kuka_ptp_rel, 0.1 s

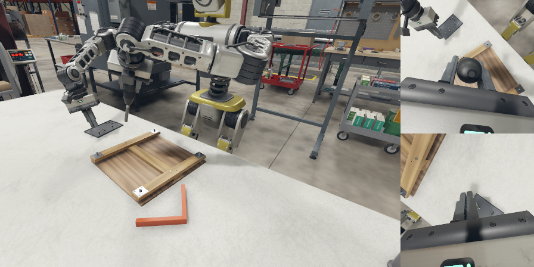R joints 83 53 -106 80 109 -67 -30, 467 -280 76, -10 29 -95, 76 -60 -26, 2. L joints 84 20 -74 77 117 -83 -85, 448 -32 282, -32 -57 -76, -66 71 -25, 36. Torso joints 414. Base. Camera 857 522 481, -73 -49 -48, -58 82 4

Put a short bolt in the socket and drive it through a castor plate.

R: PTP_REL {A1 -0.78, A2 -3.02, A3 1.26, A4 -5.15, A5 3.37, A6 -1.57, A7 5.27}
R: GRIP(0.1)
L: GRIP(25.8)
